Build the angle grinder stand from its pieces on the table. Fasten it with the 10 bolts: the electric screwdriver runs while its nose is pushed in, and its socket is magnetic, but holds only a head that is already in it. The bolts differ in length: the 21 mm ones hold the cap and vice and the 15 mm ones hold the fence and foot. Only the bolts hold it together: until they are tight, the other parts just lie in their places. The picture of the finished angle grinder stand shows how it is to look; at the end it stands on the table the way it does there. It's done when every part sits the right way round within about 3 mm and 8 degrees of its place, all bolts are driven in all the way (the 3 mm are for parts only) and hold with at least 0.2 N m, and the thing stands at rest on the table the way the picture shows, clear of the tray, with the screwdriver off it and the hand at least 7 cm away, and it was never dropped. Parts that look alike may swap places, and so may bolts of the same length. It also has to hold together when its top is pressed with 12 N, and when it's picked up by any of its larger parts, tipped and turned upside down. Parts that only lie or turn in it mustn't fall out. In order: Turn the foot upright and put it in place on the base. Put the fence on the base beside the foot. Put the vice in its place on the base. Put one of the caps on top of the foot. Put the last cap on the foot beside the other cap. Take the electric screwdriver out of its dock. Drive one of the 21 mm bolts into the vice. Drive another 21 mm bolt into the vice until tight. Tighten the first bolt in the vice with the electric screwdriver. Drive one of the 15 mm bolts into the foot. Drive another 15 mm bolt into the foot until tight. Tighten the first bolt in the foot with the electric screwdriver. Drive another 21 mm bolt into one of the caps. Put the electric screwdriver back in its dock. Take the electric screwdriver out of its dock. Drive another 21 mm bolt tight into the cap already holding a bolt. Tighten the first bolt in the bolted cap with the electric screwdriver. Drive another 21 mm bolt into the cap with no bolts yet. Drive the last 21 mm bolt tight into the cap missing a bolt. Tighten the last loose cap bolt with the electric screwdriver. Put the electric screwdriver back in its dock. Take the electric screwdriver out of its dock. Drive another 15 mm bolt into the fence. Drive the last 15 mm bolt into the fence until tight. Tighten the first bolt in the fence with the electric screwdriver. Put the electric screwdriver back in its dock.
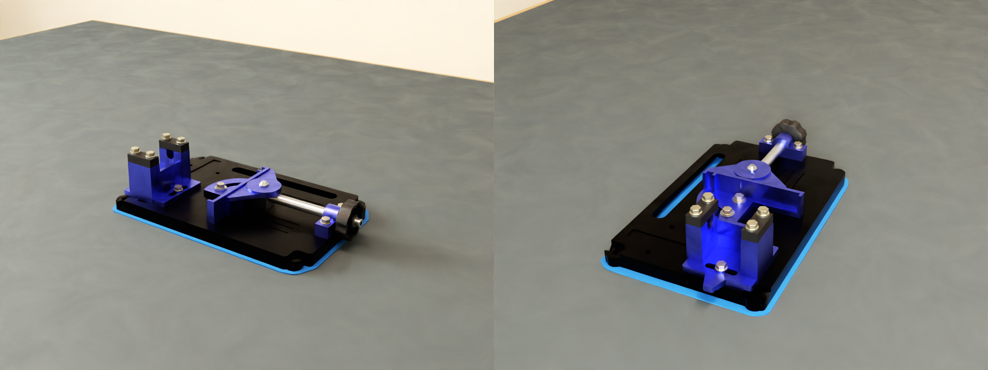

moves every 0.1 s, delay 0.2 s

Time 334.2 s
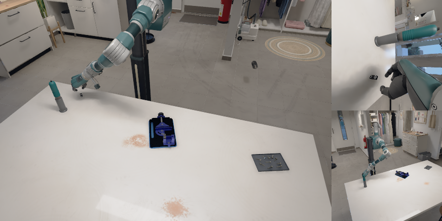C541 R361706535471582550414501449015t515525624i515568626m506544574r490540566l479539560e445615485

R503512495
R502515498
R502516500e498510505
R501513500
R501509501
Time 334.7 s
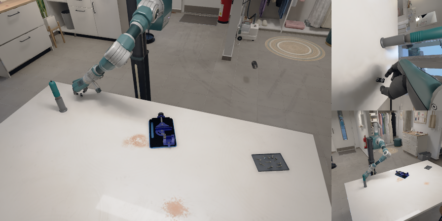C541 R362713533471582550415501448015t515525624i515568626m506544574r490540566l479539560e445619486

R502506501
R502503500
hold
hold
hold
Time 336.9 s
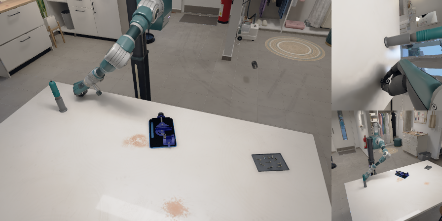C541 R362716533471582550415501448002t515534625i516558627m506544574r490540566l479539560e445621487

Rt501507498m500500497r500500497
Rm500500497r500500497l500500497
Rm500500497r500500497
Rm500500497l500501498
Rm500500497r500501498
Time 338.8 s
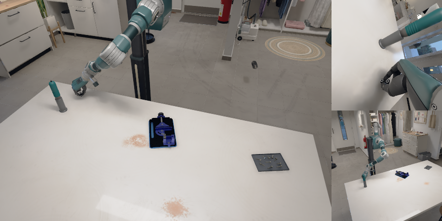C541 R361715534484595527415500447001t515535624i516558625m507544566r490542559l479541554e438622491

R498501506484500490500
R498500505484500490500
R498500505484500490500
R498501505484500490500
R498501506484500491500
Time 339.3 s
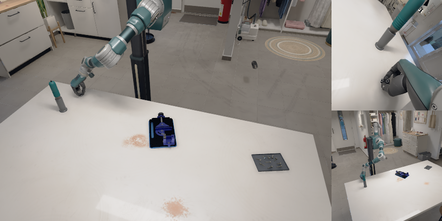C541 R360716536503600497415501447001t515535624i516558625m507544566r490542559l479541554e428630503

R498501506484500491500
R499502505483500490500
R498502505484500490500t500506499
R498502505484500491500
R499503504484501491500
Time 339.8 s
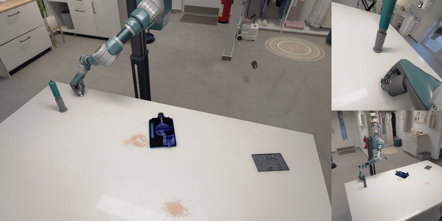C541 R359717537520593470415501447001t516535624i516557625m507544566r490542559l479541554e419636517

R500503503488501493500t499506498
R500502501494500496500
R501502500
hold
hold
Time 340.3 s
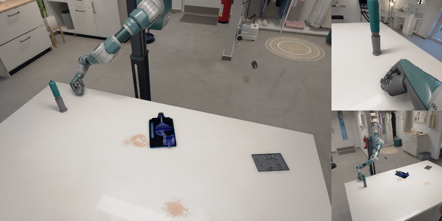C541 R358717538529584455415501447001t516534624i516557625m507544566r490542559l479541554e415638527

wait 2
R501503501499500500500t498506498
R501504501498500500500
R501499500500500500500
R502499500i501494499
hold
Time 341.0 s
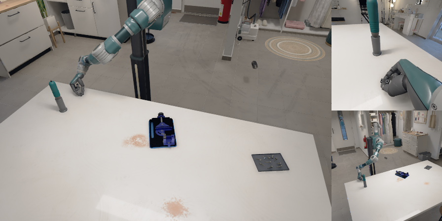C541 R358717538529583453415501447001t516534624i516557625m507544566r490542559l479541554e415639528

hold
Ri501493498
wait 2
Rt500506499
R502500500499500500500t500503500i500496499
Rt500501500i500499500
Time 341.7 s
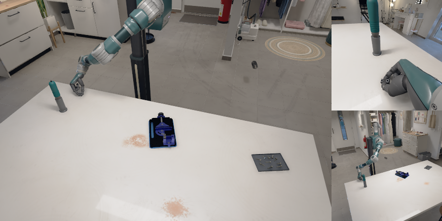C541 R359717538529584454415501447001t515535624i516558626m507544566r490542559l479541554e415639527

R502499500t500499500i500501500
Rt500498500i500501500
Rt500497500i500502500
Rt500497500i500503500
Rt500491500i499509499m500500502r500500502l500500502
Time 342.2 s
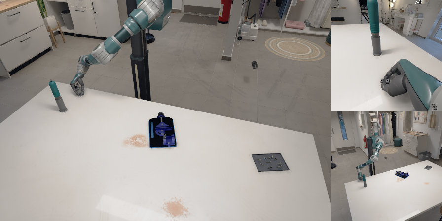C541 R359717538529584454415501447003t514534624i516560626m507544566r490542559l479541554e415639527

Ri499507499r500500503
Rm500500502r500501503
Rt501499500i500501500m500500502r500500502l500500502
Rt501502500m500500502r500500502
Rm500500502r500498503l500498503
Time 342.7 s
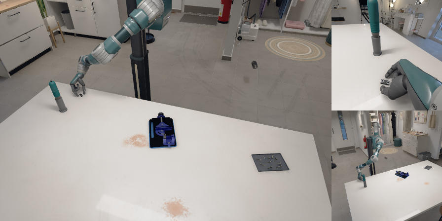C541 R359717538529584454415501447016t515525624i515568625m507544569r490542563l479541556e415639527

Rt500501500i500499500m500500502r500498503l500498503
Rm500500502r500499502
Rm500500502
Rm499500502
Rm499500502
Rm500500502
hold
Rm500500501
hold
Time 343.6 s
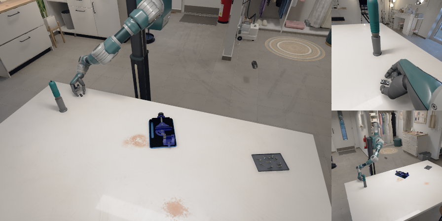C541 R359717538529584454415501447013t515527624i515567626m506543574r490540566l479539560e415639527

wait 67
R501498500
R501493500
R501486500
R501480501
R501475501
R500471501
R500474501
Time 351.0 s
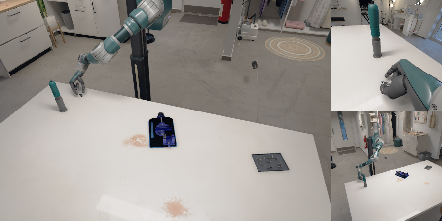C541 R359711538529584454415501448013t515527624i515567626m506543574r490540566l479539560e415635524

R501485501
hold
R502499500
hold
hold
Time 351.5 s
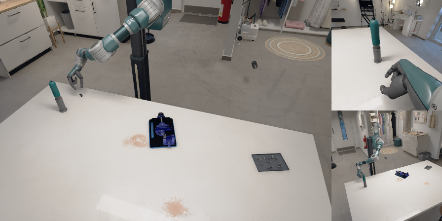C541 R359703538529584454415501448013t515527624i515567626m506543574r490540566l479539560e414633521

hold
Rt500497501i500504501
Rt500487502i499515502
Rt499474501i499527500
Rt500468498i500530498
Rt501474497i501523496
Rt501485497
hold
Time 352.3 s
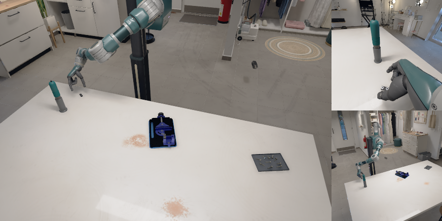C541 R359703538529584453415501447059t515497625i515599626m506543574r490540566l479539560e414633521

hold
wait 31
R501499501
R501493501
R501485500
R501481499501496502500
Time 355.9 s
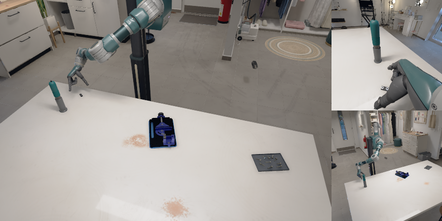C541 R359703538529584453415501448070t515487623i515601625m506543574r490540566l479539560e414632521

R501484499503491504500
R501490500504486506500
R501495500505483507500t500505501i499500500
R501500500504482508500t500512501i500494500
R502502500504482508500t500515501i500489500
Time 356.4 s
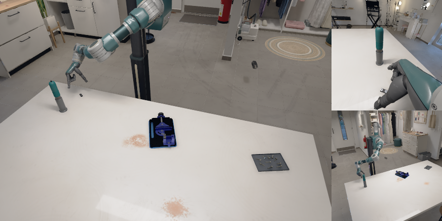C541 R359696538530587461423498436070t515488623i515601625m506543574r490540566l479539560e414630520

R502503500504482508500t500513496i500489497
R502503499504482508500t500512490i500489490
R502504499504482507500t500512484i500488483
R502505500504481507500t500510487i501490486
R502506500503481507500t499505496i500498497
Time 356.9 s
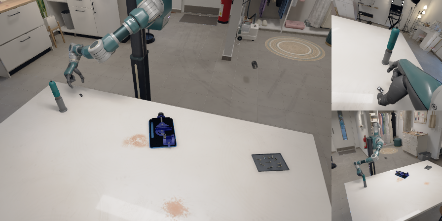C541 R359698538527593477448495415039t516509617i515583619m506543574r490540566l479539560e414632521

R502506499502481508500t500503499i500499501m500500498r500500499l500500499
R502506498502482507500t500502499i500499500m500500497r500500497l501500497
R502507499502482507500m500500497
R502508499502481507500m500500497r500500497l501500497
R501507500502481507500m500500497r500500497
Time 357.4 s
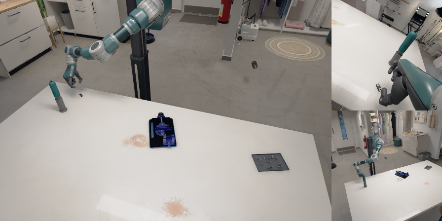C541 R359701537521597491479495402027t516518608i516576610m506543572r490540564l479539558e414635524

R501507499501481506500t501502498i501499497m500500497l500501498
R501507499501481506500m500500497r500501498e497499505
R502508500501481506500t501503499i501496498m500501498r500501498l500501499
R502507500501481506500t500503500i500497500l500501499
R503509500500480505500r500501499e498501506
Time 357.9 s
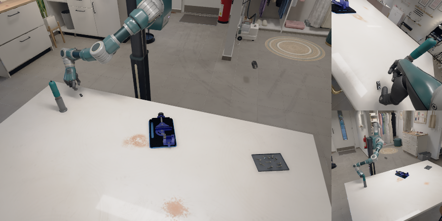C541 R358706537512599499513497401024t516520606i517575607m506544567r490541560l479540555e414635526

R502508499499480505500t500498500i500501501m500499502r500500502l500500502
R502508500499481505500t500498500m500499508r500497504l501498504
R502510501500483505500r500497504
R502512501500488503500r500499503l500499503
R502513501
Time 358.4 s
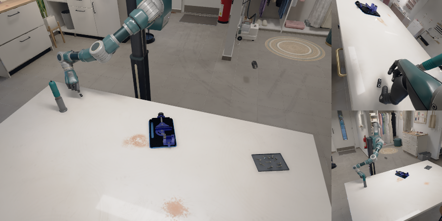C541 R359710537503600501546500411022t516521606i517573608m506543572r490539562l479539557e413637529

R502509501r500501501
Rr500501501l500500501
R501500500r500501501
hold
hold
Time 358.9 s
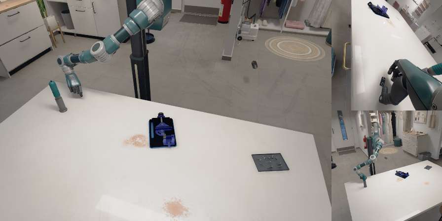C541 R359715537501600501552501415023t516520606i517573608m506543575r490540565l479539559e413638531

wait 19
R502501500500498500500
R502503500500496501500
R502505500500495501500
R502505499499495500500
R502505499499495500500
